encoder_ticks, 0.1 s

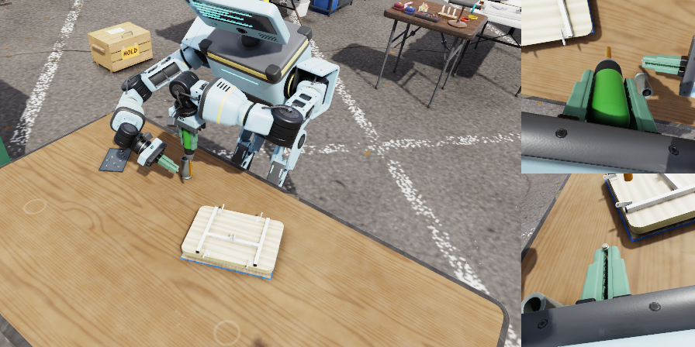R joints 75 37 -64 91 121 -63 105, 465 -48 133, -25 87 -43, 96 28 0, 3. L joints 122 19 -81 93 98 -101 77, 480 47 302, -1 0 -100, 1 -100 0, 33. Torso joints 428. Base. Camera 1232 803 1094, -64 -40 -65, -58 81 7
2907,2470,1322,3078,3422,1327,3238,3,3431,2260,1128,3108,3164,898,2920,33,428,0,0,2048

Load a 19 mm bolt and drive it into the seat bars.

2905,2470,1322,3080,3419,1330,3237,6,3430,2185,1128,3068,3156,904,2954,23,428,0,0,2048
